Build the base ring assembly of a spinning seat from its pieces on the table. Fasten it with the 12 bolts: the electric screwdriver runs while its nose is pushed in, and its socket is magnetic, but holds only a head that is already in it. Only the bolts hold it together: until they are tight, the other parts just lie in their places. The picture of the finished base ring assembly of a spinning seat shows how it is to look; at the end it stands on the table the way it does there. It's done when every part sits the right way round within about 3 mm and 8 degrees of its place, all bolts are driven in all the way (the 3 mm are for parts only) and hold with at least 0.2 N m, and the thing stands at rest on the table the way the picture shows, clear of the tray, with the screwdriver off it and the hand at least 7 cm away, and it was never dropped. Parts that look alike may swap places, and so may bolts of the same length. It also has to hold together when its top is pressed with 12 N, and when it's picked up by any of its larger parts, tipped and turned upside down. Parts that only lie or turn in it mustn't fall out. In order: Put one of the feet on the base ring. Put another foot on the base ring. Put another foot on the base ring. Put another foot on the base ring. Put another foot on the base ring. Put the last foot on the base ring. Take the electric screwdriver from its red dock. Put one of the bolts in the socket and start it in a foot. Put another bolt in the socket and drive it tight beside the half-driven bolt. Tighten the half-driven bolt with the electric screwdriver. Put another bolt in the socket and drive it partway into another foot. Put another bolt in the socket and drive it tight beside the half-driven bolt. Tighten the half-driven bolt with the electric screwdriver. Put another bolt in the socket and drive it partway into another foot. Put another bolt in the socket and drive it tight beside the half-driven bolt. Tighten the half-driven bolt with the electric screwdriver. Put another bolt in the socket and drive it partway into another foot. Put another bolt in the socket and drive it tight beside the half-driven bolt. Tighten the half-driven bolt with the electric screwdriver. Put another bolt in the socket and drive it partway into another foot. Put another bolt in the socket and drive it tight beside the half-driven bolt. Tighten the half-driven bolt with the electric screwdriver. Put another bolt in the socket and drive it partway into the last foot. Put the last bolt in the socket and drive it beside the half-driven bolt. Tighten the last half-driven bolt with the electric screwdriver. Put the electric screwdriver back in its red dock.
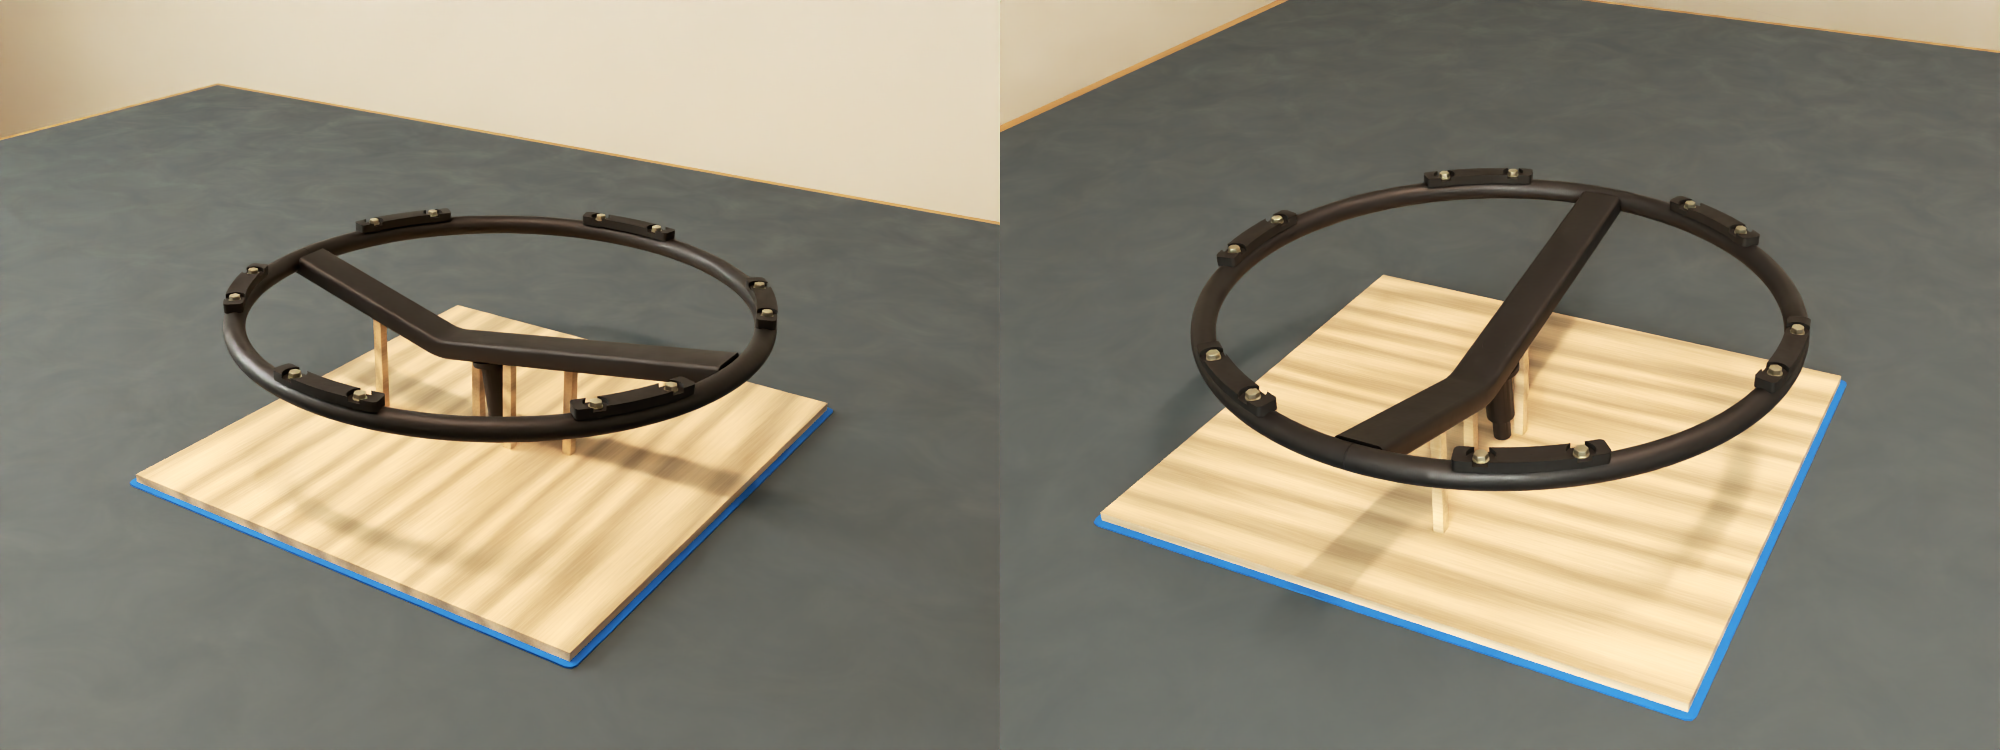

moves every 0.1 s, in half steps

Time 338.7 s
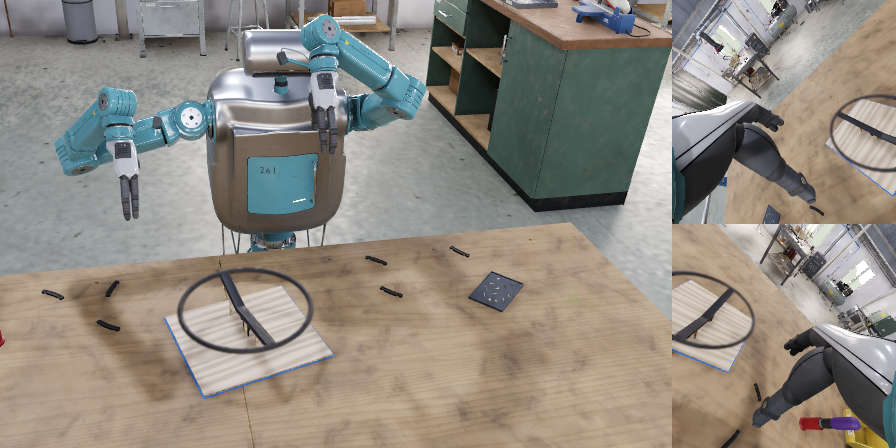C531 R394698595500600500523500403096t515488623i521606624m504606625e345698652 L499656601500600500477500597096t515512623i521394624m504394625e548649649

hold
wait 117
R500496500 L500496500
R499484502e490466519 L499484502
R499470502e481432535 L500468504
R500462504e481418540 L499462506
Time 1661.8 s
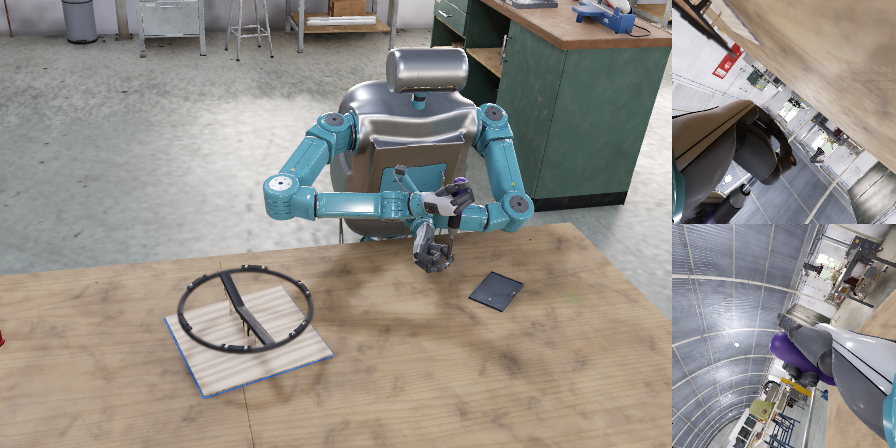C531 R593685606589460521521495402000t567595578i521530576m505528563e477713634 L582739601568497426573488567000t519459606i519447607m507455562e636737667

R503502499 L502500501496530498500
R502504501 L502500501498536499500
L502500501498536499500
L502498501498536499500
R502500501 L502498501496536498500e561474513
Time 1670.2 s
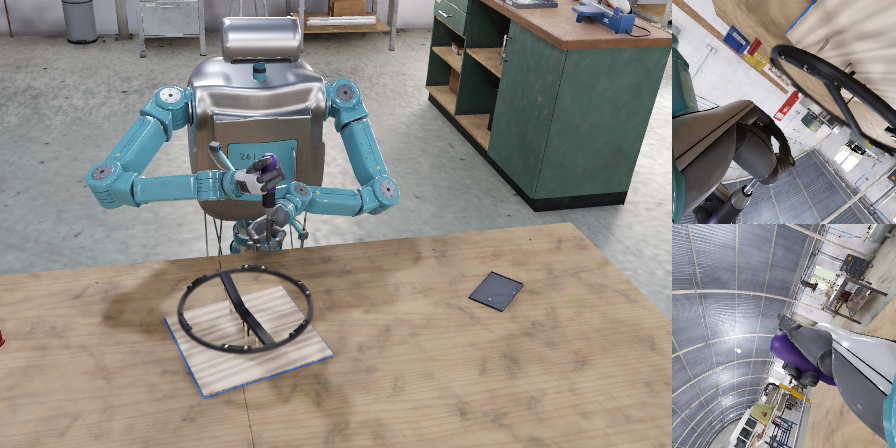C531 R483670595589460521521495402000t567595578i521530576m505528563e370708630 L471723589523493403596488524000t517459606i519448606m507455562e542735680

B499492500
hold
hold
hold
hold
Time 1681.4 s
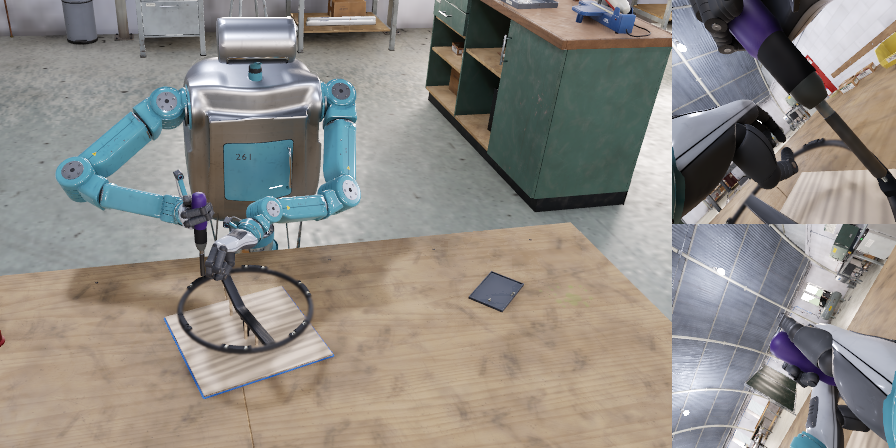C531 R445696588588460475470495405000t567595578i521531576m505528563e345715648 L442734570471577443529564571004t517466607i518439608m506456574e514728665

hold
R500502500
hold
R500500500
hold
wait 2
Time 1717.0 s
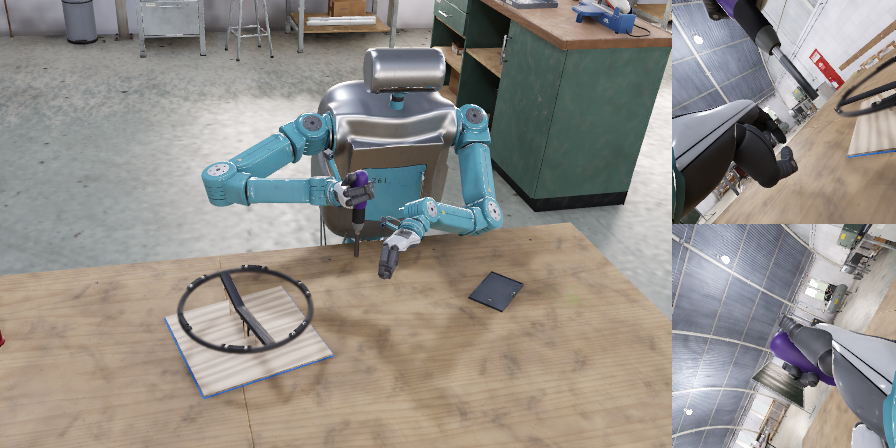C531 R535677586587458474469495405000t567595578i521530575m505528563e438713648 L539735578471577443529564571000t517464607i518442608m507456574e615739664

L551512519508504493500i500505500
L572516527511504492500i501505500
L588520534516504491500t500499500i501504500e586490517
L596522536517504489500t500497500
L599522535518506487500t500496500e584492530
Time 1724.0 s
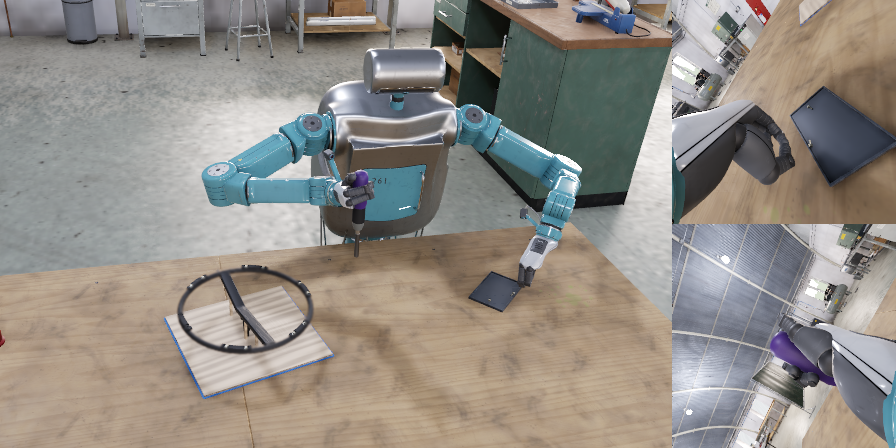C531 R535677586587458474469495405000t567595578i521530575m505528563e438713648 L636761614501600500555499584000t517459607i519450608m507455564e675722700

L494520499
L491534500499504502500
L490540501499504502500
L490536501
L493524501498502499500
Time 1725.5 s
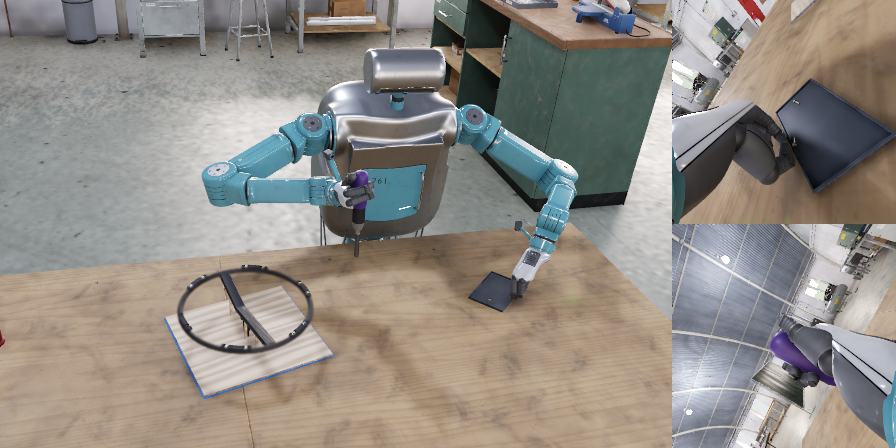C531 R535677586587458474469495405000t567595578i521530575m505528563e438713648 L633771615500600499558500582000t517459607i519450608m507455564e674726700

L494500506
L493500508
L491500509
L491502509
L492504507
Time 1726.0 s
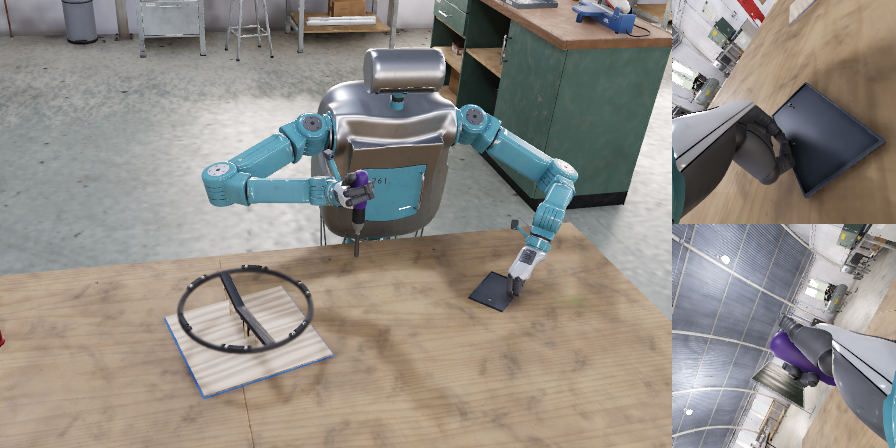C531 R535677586587458474469495405000t567595578i521530575m505528563e438713648 L631771617500600499558500582000t517459606i519450608m507455564e674727701

L490504506
L489504508502500501500t504481487i504517487
L489500508
L491500509t503482487i504516487
L492500507
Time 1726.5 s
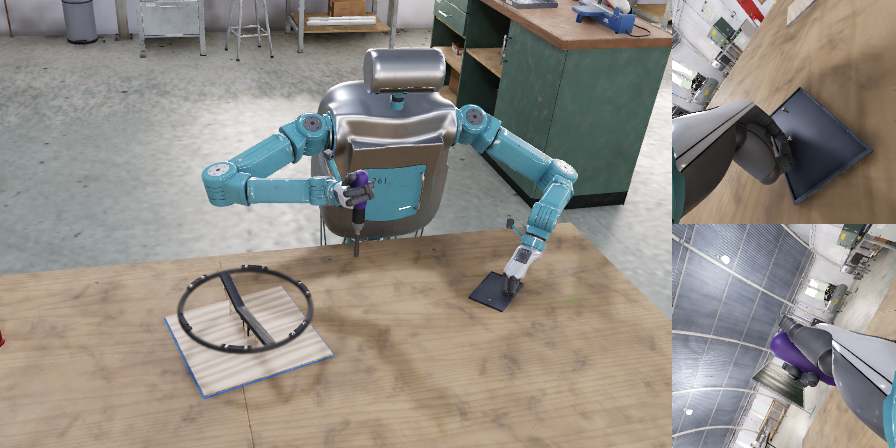C531 R535677586587458474469495405000t567595578i521530575m505528563e438713648 L628772618500600500558500582000t517459607i519450608m507455564e674727702

L492500507
L492500507i504517487
L492500507t503481487
L492500507t503482487
L493500505i504516487
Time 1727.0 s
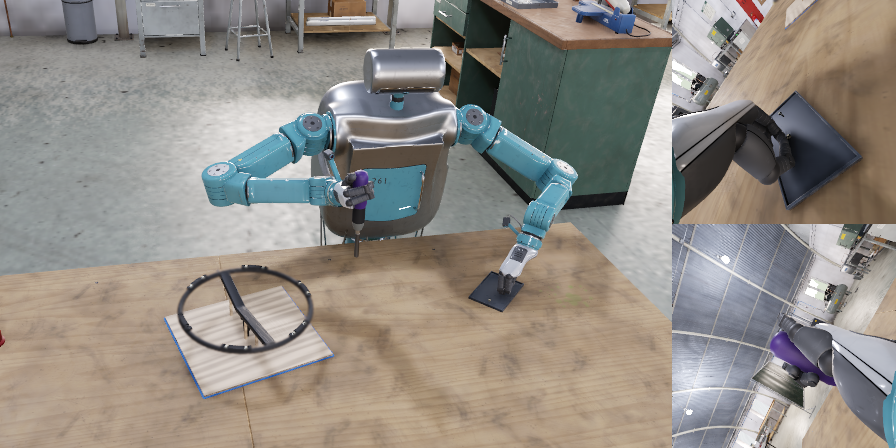C531 R535677586587458474469495405000t567595578i521530575m505528563e438713648 L626772620500600500558500582000t517459607i519450608m507455564e674727702

hold
hold
Lt503481487i504517487
hold
Lt503482487i504516487
hold
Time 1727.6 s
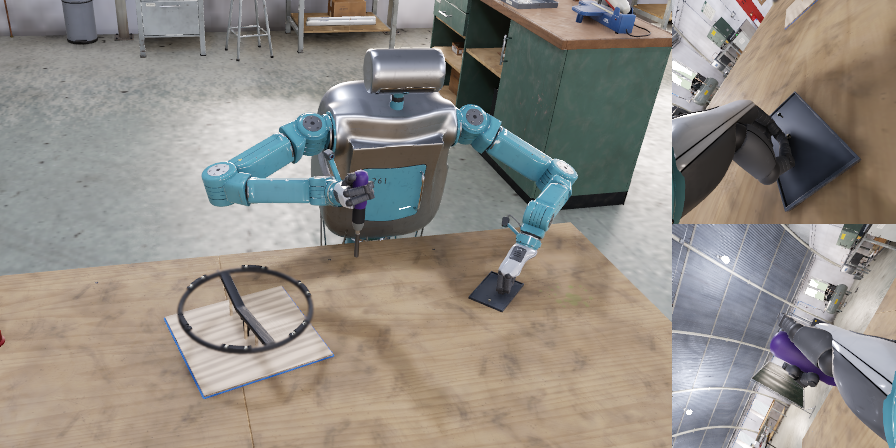C531 R535677586587458474469495405000t567595578i521530575m505528563e438713648 L626772620500600500558500582000t517459607i519450608m507455564e674727702

hold
Li504517487
hold
Li504516487
hold
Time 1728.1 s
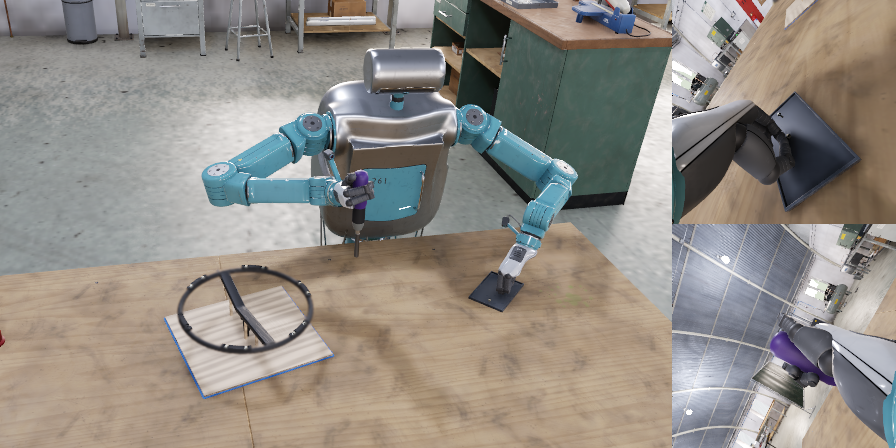C531 R535677586587458474469495405000t567595578i521530575m505528563e438713648 L626772620500600500558500582000t517459607i519450608m507455564e674727702

hold
Li504517487
hold
Li504516487
hold
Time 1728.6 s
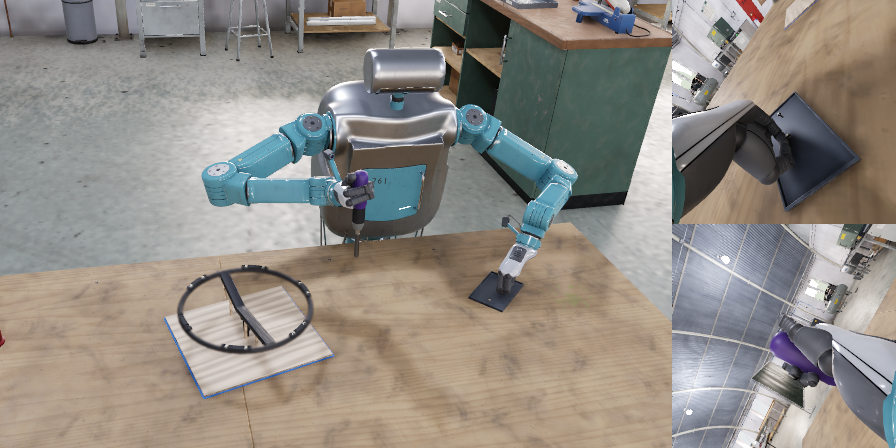C531 R535677586587458474469495405000t567595578i521530575m505528563e438713648 L626772620500600500558500582000t517459607i519450608m507455564e674727702

hold
hold
Li504517487
hold
Li504516487
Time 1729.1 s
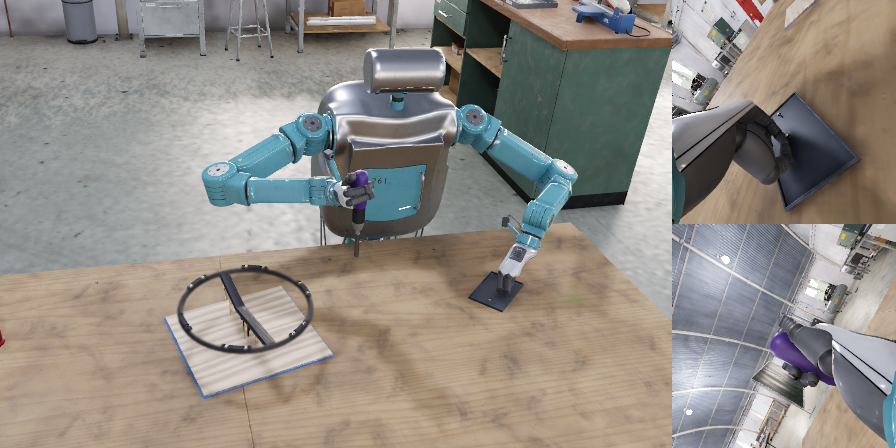C531 R535677586587458474469495405000t567595578i521530575m505528563e438713648 L626772620500600500558500582000t517459607i519450608m507455564e674727702

hold
hold
hold
Li504517487
hold
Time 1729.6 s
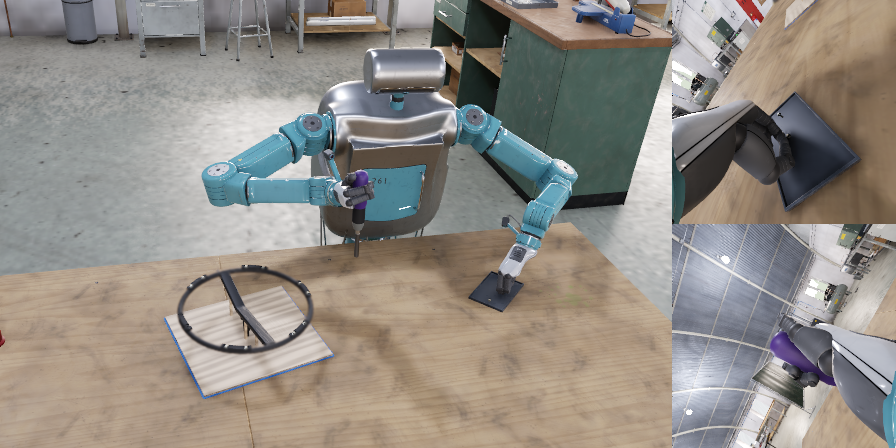C531 R535677586587458474469495405000t567595578i521530575m505528563e438713648 L626772620500600500558500582000t517459607i519450608m507455564e674727702

Li504516487
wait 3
Li504517487
hold
Li504516487
hold
hold
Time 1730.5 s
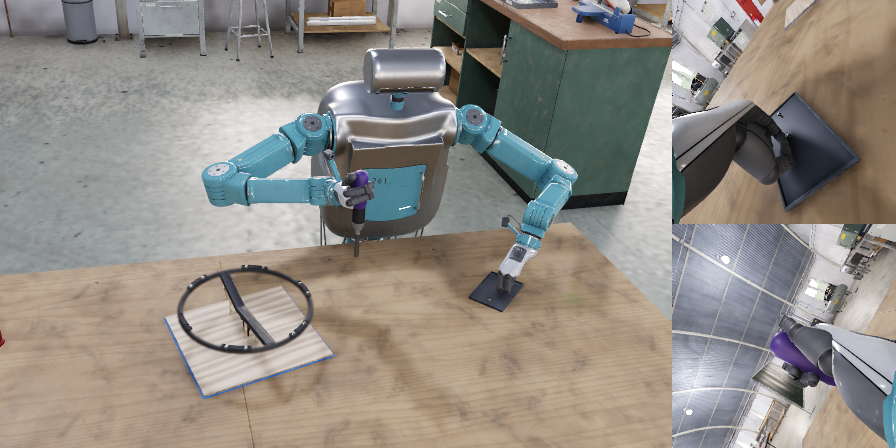C531 R535677586587458474469495405000t567595578i521530575m505528563e438713648 L626772620500600500558500582000t517459607i519450608m507455564e674727702

hold
Li504517487
hold
Li504516487
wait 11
L500494500
L498486499
L500476496499500497500e504484493
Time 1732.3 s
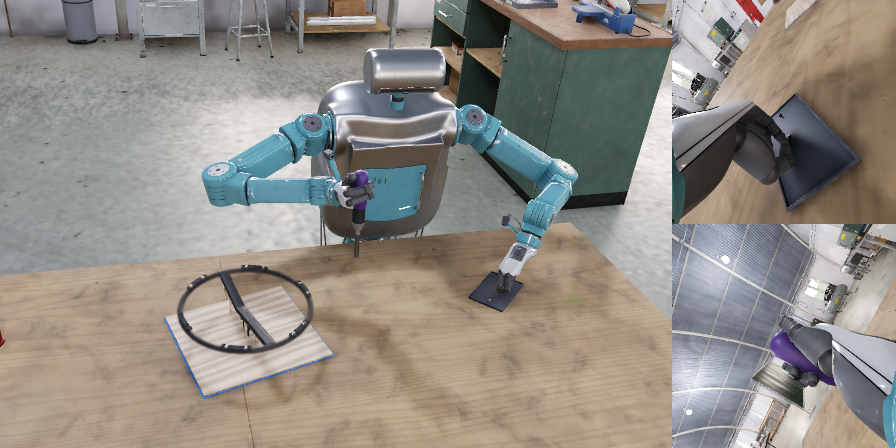C531 R535677586587458474469495405000t567595578i521530575m505528563e438713648 L626771620500600500558500582000t517459606i519450608m507455564e674727702

L503468490497504496500
L510464478498510492500t503487491i503511491m500500502
L513466464497516489500t501499497i500499497m500503505
R500500500 L515468451497524485500t501507501i499491500m500503507
L515474447498530483500t501508501i499491501m499500507
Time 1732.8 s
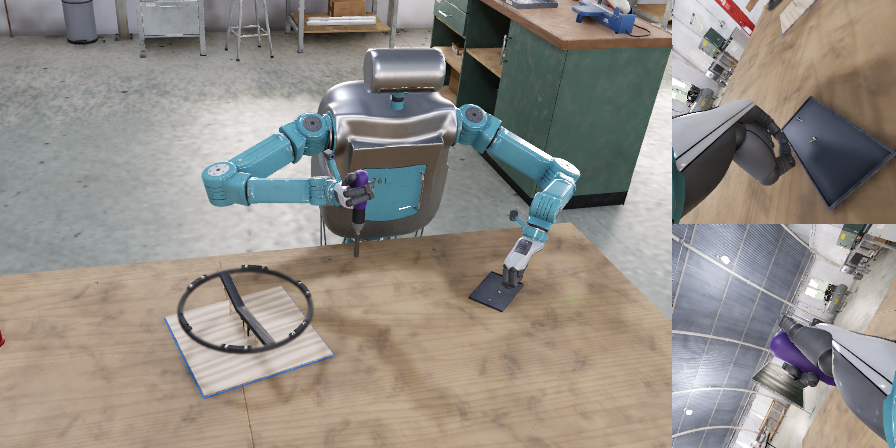C531 R535677586587458474469495405000t567595578i521530575m505528563e438713648 L629762613508600497567496574000t518460605i519447606m507458568e673723694

L510480453500534487500t500507501m499499505
L503486461503536490500m500499503
L494490469503536495500m500500502
L486494479503538499500
L482500488505538503500
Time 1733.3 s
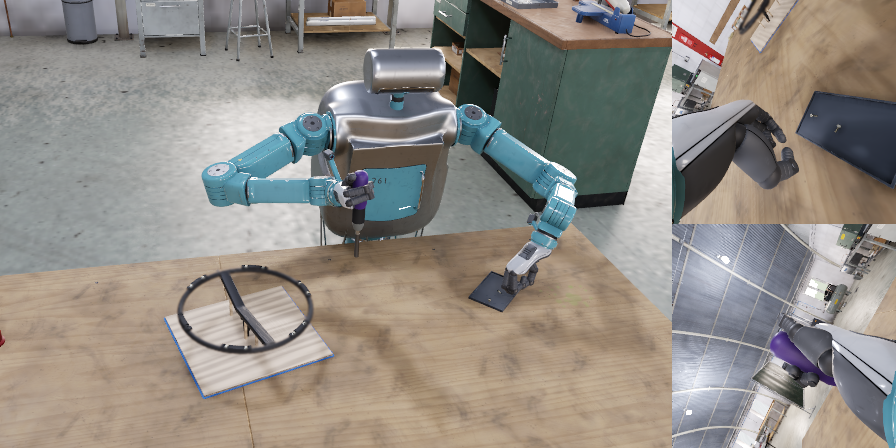C531 R535677586587458474469495405000t567595578i521530575m505528563e438713648 L629758603514599495587490548003t518467606i518440608m506457574e665720681

L477502492506536506500
L471504498505536507500
L468506505506536510500
L466506509506536510500
L463506510505536512500
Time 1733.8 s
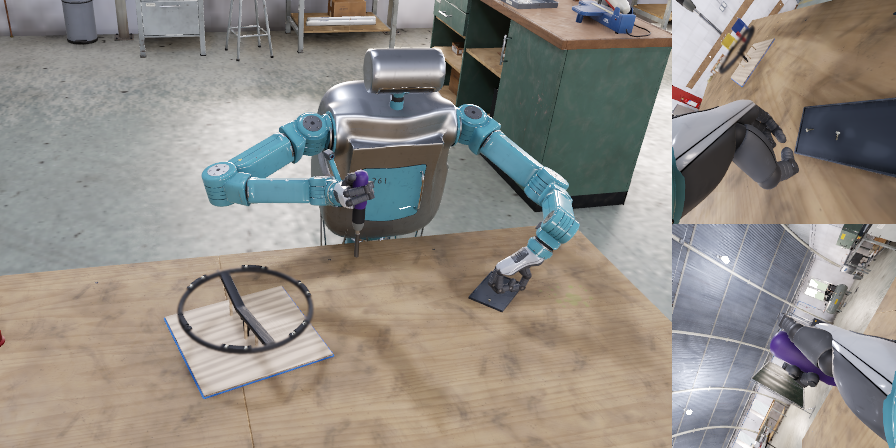C531 R535677586587458474469495405000t567595578i521530575m505528563e438713648 L621760603505600497599495516004t518467606i518440608m506457574e657720673

L466506509504532514500
L468506508505526512500
L478504506502518508500
L486502504502512505500
hold
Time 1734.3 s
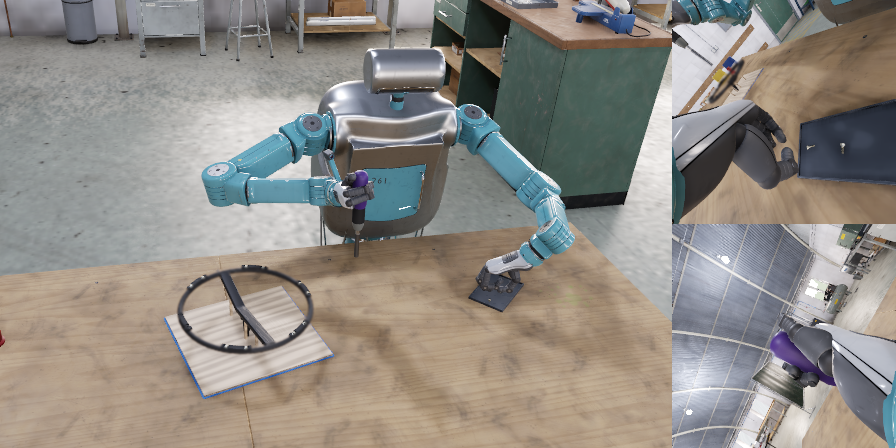C531 R535677586587458474469495405000t567595578i521530575m505528563e438713648 L614761605496600500600504494004t518467606i518440608m506457574e651721668

L497500501
hold
hold
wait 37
L502502501
L502508505500502500500
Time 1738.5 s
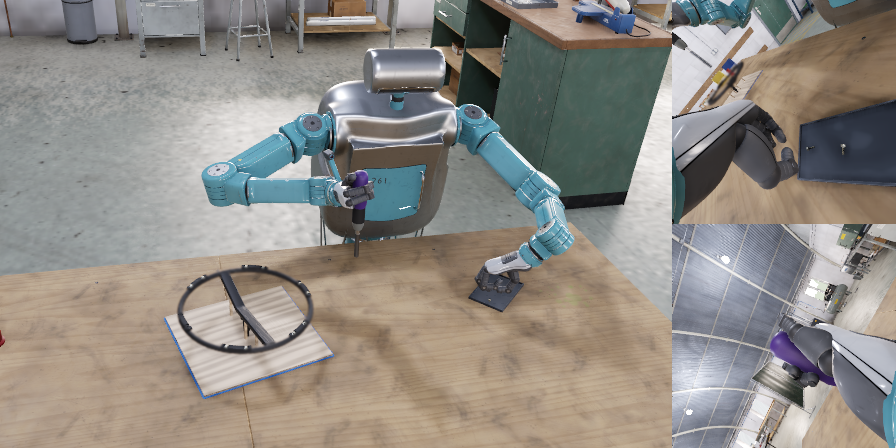C531 R535677586587458474469495405000t567595578i521530575m505528563e438713648 L613761605495600500600505494004t518467606i518440608m506457574e650721668

L501518512
L499528518500504500500
L500536521500506500500
L499536518
L501532512500502500500
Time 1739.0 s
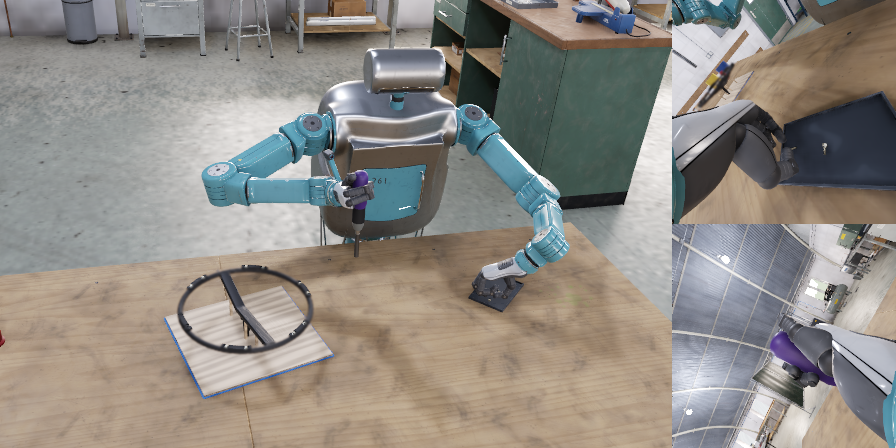C531 R535677586587458474469495405000t567595578i521530575m505528563e438713648 L613769609496600500599504490004t518467606i518440608m506457574e652726671

L502522505500502500500
L501514503e502498501
L500506500
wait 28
L500502500
L500504500
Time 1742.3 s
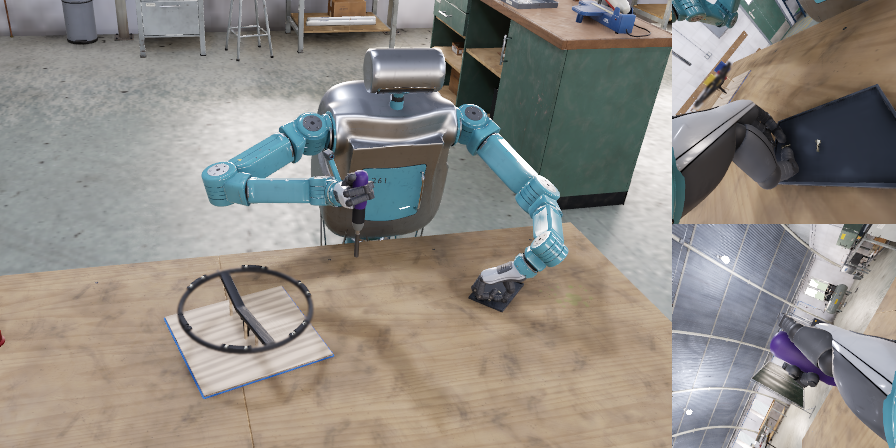C531 R535677586587458474469495405000t567595578i521530575m505528563e438713648 L613772610496600500599504490003t518467606i518440608m506457574e652726672

L500504500t500499500i500502500
L500506500i500502499
Lt500496499i500504499m500500497
Li500504498
L499504502t500496499m500500497
Li500502499m500500497
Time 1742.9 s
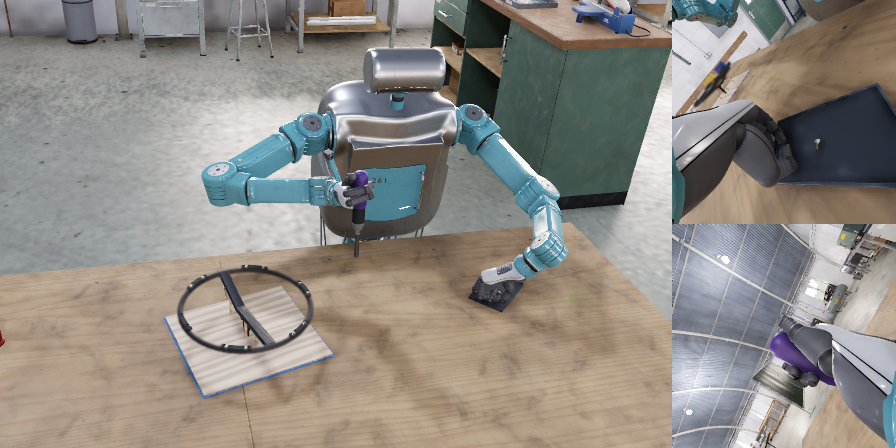C531 R535677586587458474469495405000t567595578i521530575m505528563e438713648 L613773609496600500599504490000t518462604i519444606m506457571e652726672

Lm500500497
Lt500499500i500501500m500500497
Lt500499500i500501500m500500497
Lt500499500i500501500m500500497
Lt500499500i500501500m500500497
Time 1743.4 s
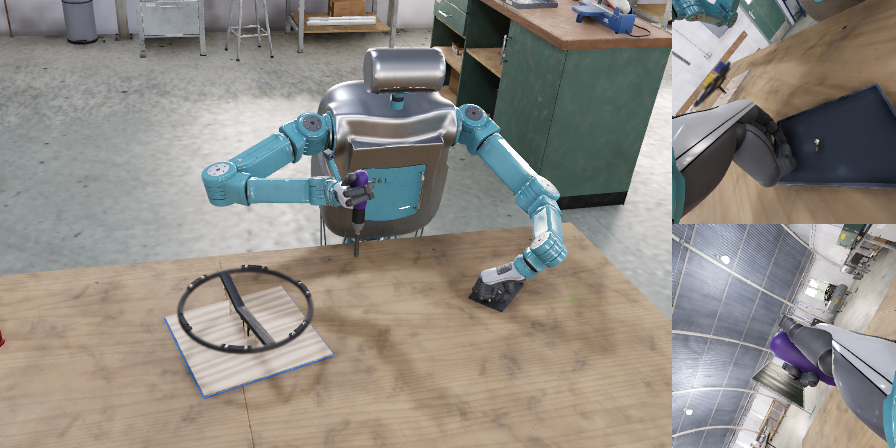C531 R535677586587458474469495405000t567595578i521530575m505528563e438713648 L613773610496600500599504490000t518460604i519446606m506457566e652726672

Lt500499500i500501500
Li500502500m500499498
L500504500t500499500
Lt500498500m500499499
L502502501m500499499
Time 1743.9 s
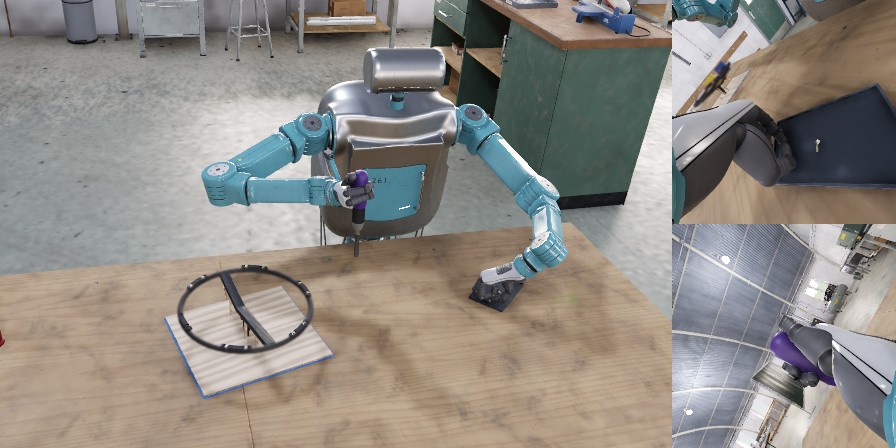C531 R535677586587458474469495405000t567595578i521530575m505528563e438713648 L613773610495600500599505490000t518460604i519446606m506456563e652726672

hold
Li500502500
hold
hold
Lt500498499
Li500503499
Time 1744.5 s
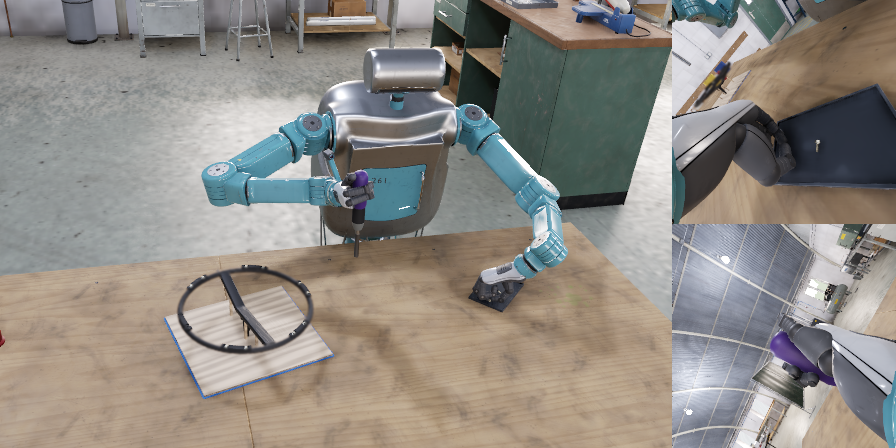C531 R535677586587458474469495405000t567595578i521530575m505528563e438713648 L613773610495600500599505490000t518460605i519446606m506455563e652726672

hold
hold
hold
Le456558501
hold
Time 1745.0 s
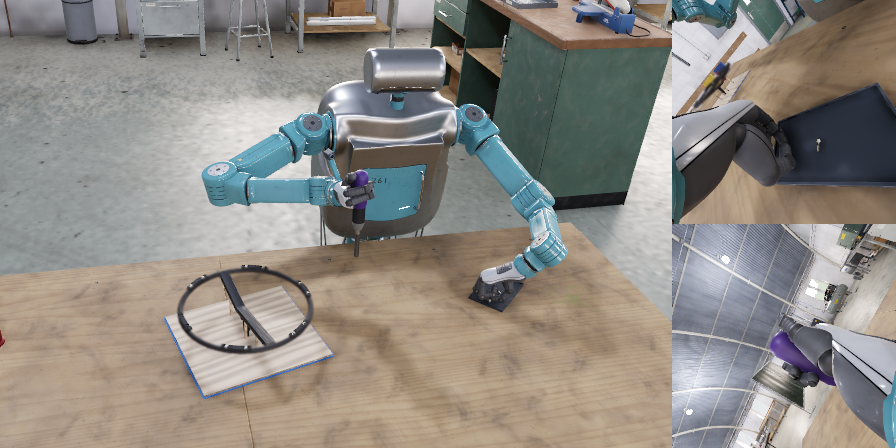C531 R535677586587458474469495405000t567595578i521530575m505528563e438713648 L613773609495600500599505489000t518460605i519447607m506455563e650730672

Lt500497499
R504494505498498499500 L502492501
R512492511496494498500 L501480503
R522486519493486496500 L497468501498500499500
R530480528488480493500 L496466500496498498500
